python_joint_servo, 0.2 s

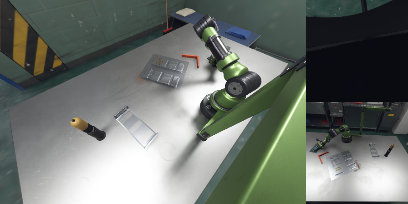R joints 13 69 -50 131 148 93 20, 269 -403 20, 62 -71 -32, 75 66 0, 10. Camera 31 455 531, 39 -35 -85, -66 -75 0
arm.servo_j([0.219, 1.209, -0.864, 2.285, 2.582, 1.621, 0.350])
arm.gripper.move(0.010)

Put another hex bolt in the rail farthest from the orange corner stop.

arm.gripper.move(0.007)
